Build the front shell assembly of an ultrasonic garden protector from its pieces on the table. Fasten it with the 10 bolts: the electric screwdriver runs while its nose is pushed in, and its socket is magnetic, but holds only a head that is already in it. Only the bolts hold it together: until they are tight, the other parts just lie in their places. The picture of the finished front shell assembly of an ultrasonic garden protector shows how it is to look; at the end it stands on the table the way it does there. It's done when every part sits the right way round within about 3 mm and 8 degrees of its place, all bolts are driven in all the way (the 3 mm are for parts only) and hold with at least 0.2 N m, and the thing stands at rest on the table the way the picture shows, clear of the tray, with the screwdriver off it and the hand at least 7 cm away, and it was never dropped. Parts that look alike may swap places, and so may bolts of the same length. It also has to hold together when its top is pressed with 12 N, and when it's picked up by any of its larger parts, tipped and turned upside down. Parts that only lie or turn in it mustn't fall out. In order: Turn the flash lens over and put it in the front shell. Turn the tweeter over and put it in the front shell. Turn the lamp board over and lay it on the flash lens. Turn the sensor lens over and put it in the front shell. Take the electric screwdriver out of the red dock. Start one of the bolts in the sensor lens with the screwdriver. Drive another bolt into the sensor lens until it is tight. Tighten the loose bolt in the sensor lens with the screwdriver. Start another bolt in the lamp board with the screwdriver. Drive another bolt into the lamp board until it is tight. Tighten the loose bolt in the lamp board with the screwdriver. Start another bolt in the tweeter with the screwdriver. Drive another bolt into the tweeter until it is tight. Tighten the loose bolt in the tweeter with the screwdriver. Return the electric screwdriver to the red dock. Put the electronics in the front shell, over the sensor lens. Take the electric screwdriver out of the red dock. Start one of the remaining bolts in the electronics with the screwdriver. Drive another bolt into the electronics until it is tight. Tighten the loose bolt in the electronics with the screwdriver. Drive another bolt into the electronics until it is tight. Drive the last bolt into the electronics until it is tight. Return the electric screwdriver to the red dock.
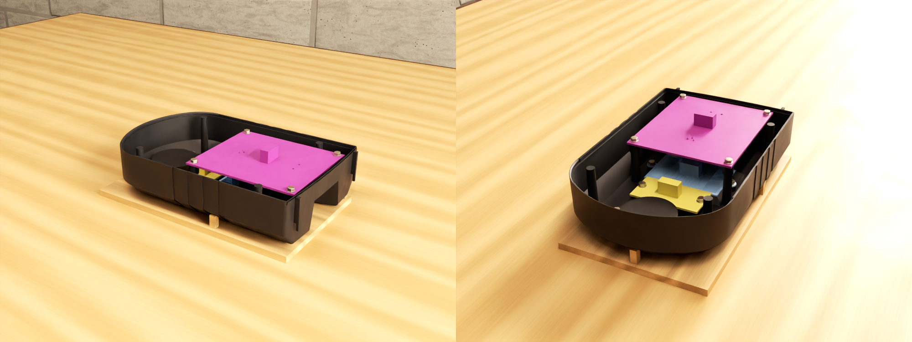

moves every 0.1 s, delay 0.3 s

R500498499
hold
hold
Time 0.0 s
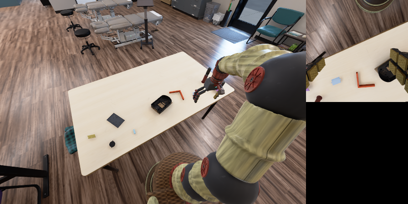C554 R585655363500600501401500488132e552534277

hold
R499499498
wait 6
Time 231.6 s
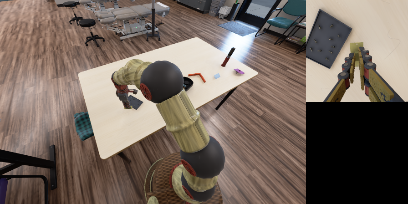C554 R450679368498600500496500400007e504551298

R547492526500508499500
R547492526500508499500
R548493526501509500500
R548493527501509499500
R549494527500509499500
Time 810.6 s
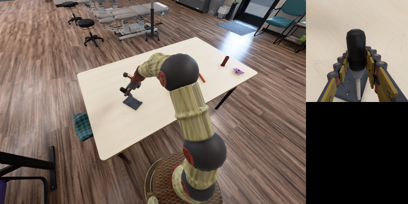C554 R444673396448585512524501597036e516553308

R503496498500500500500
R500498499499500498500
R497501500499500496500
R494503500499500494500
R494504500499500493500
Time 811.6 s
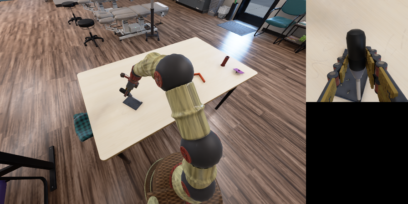C554 R442675396458590511526500597036e513553308

R496505501498500494500
R496505500498500494500
R495504500499500493500
R495504499499500493500
R495504500499500493500
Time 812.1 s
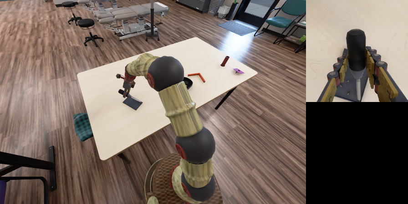C554 R440679397469595508526500597036e507557311

R495504500498500493500
R495505500498500493500
R497504500499500495500
R498502500500500497500
R500501499
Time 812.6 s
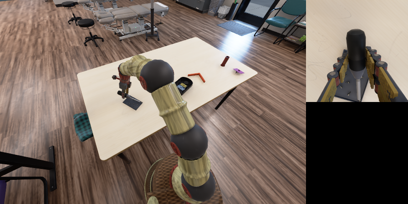C554 R437683397481598505526500597036e501561314

R500500499
R501499499
hold
hold
hold
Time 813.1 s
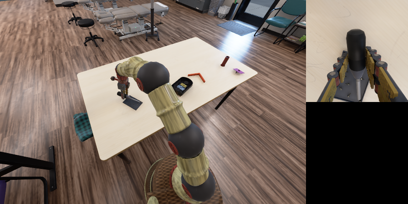C554 R436685397486599504526499597036e498564315

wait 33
R502498500
R503498500
R505498501
R505498501
R505498500
R505498499
R505499498
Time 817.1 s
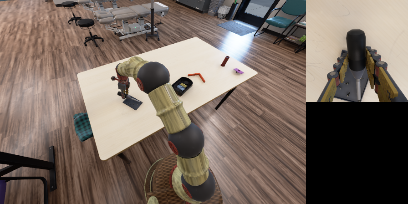C554 R437685398486599504526499597036e498564316

R505499498
R505499498
R506499498
R506500498
R506500498
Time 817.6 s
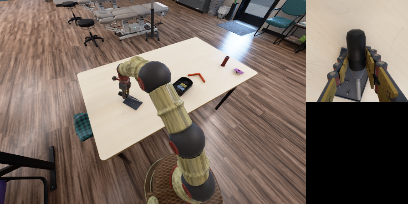C554 R439685397486599504526500596036e499564316

hold
R503498499
R500497499
R497494500
R496488500
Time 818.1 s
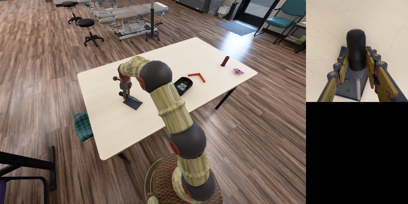C554 R440685397485599504526500596036e500563315

R495483500
R497482499
R499485499
hold
R501495500
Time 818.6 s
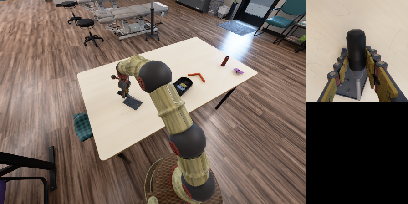C554 R438681397485599504526499597036e499562314

hold
hold
hold
hold
hold
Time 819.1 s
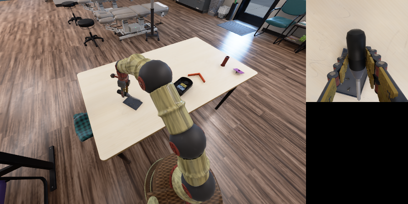C554 R437679397485599504526499597036e500562314

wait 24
R504495500
R508493501501501501500
R516489503503502503500
R525486505504503505500
R534482508505504506500
R540478510506504507500
R544477512507504508500
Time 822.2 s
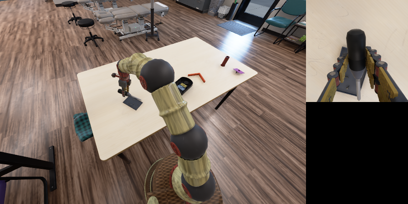C554 R440677398484598506527498596036e502560313

R547476512507505508500
R547477512507505509500
R546478512507505509500
R547478513507505509500
R549478513506505509500
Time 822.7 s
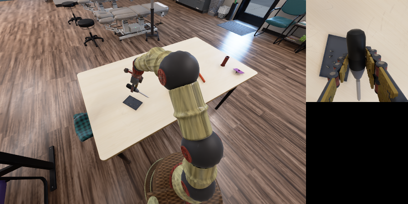C554 R459668404471594518534492594036e517550306

R551479513507505510500
R552481513507505510500
R552482514507505511500
R552482514507505511500
R552484513507505511500
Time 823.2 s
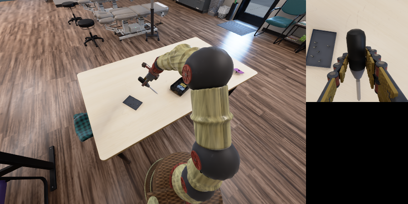C554 R482658411458585532544488589036e531544299

R552485513507505511500
R553487513506504512500
R553488514506504512500
R553489513506504512500
R552490512507504512500
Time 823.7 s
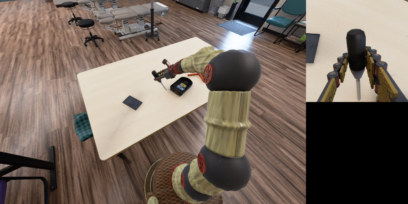C554 R508651418446570546554487583036e543544297

R551491512507504512500
R551493514506504512500
R550494514506503512500
R551495514506503513500
R549496514506503513500
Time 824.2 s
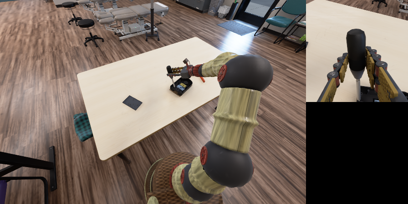C554 R534646425436552556561490578036e556550302

R547496513506503512500
R541496512505502510500
R534495509504502509500
R524496506503501507500
R515497503503501504500
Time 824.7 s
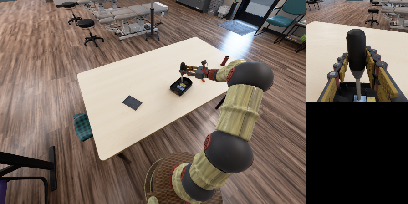C554 R559645432429531564566497575036e572561310

R507498502
R502497500
hold
R499497498500500501500
hold
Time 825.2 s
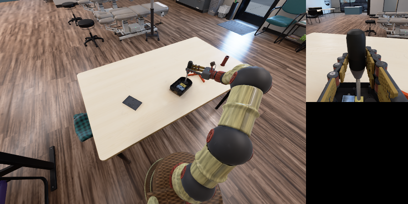C554 R570644436428521566567500574036e579569315

hold
hold
hold
hold
hold
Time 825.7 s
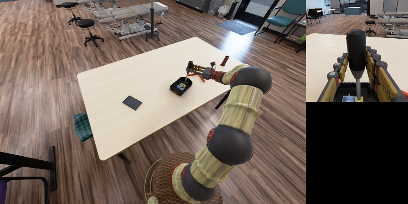C554 R570644436428520566567501574036e580569315

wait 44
R498498500
R495499502501500500500
R491500506
R487501509501500501500
R486502510
R488505509
R492508506
R496513502
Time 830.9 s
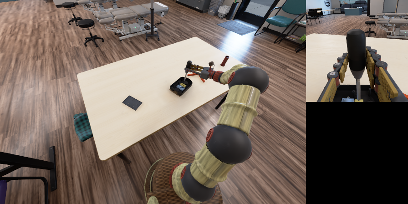C554 R568645439427519566567501574036e579570317

R498516499
R499515498
R499510498
R499505499
R499501499
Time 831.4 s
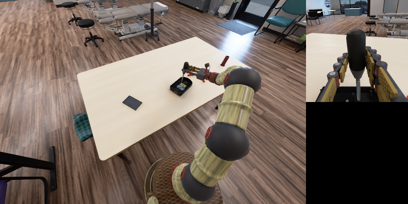C554 R564651442427519566567501574036e578574320

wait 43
R499498499
hold
R498499499
hold
R499499499
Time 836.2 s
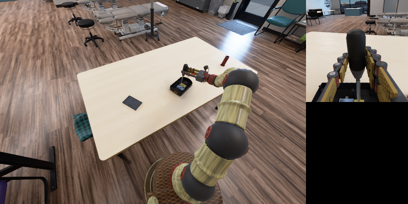C554 R564655441427519566567501574036e579576321

R499499499
hold
R499499499
hold
R500499498
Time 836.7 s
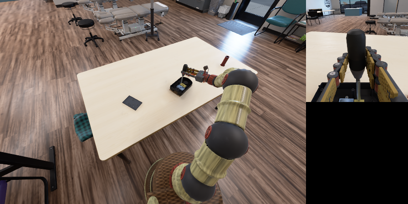C554 R564656442427519566567501574036e579577322

R499499498
hold
R499499499
hold
hold
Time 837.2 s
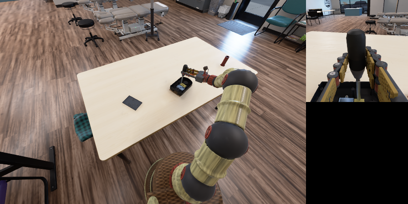C554 R564657441427519566567501574036e579577322

R499498499
R499499499
hold
R499498499
hold
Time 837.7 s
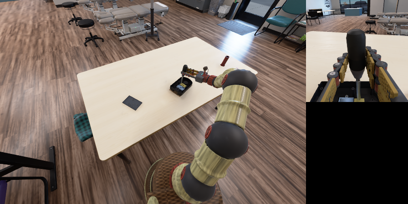C554 R564657442427519566567501574036e579577322

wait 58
R499500499
R499502499
R499503499
R499503499
hold
R499502499
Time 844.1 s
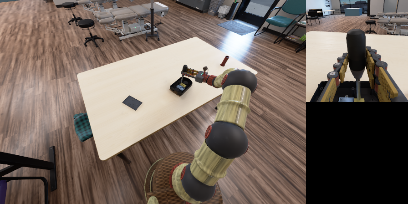C554 R564657442427519566567501574036e579578323

hold
hold
hold
hold
hold
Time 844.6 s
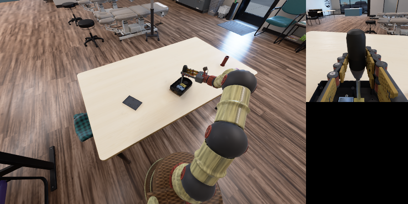C554 R564658442427519566567501574036e579578323

hold
hold
hold
hold
hold
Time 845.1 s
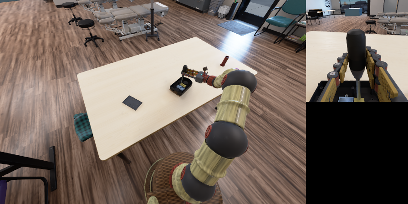C554 R564658442427519566567501574036e579578323

hold
hold
hold
hold
hold
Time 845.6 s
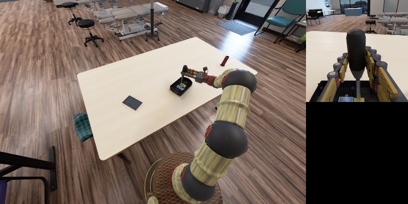C554 R564658442427519566567501574036e579578323

hold
hold
hold
hold
hold
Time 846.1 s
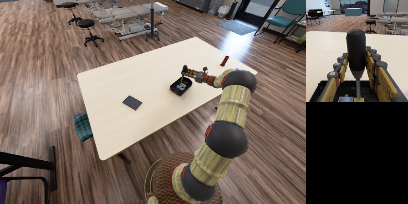C554 R564658442427519566567501574036e579578323

hold
hold
hold
hold
R499502499
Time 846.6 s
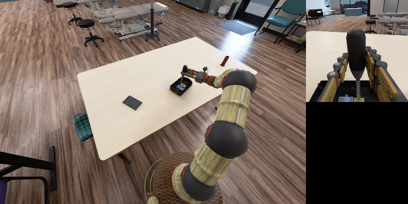C554 R564658442427519566567501574036e579578323

R499504499
R499504499
R499504499
R499505499
hold
R499505499
hold
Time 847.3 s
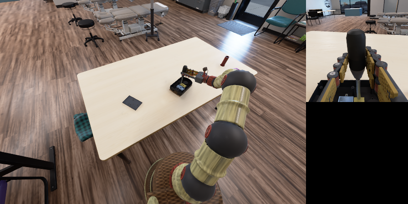C554 R564659442427519566567501574036e579579324

R498506499
hold
hold
hold
R499506499
